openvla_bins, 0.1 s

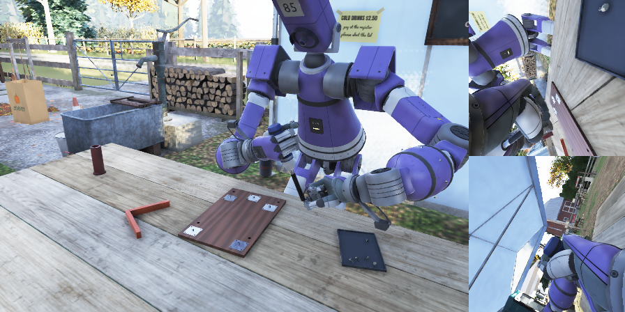R 167 -66 777, 91 -40 -11, 0 27 -96, 0, tips 35 64 102, 20 38 68, 6 37 67, -9 34 62. L 175 125 833, -87 38 31, -22 25 -94, 0, tips 18 -41 105, 20 -53 107, 7 -44 64, -10 -42 57. Base. Camera 498, 0 -94 -35

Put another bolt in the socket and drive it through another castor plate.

128 128 128 128 128 128 0 128 128 128 128 128 128 128 128 128 128 128 128 128 127 128 128 128 128 0 128 128 128 128 128 128 128 128 128 128 128 128 128 128 128
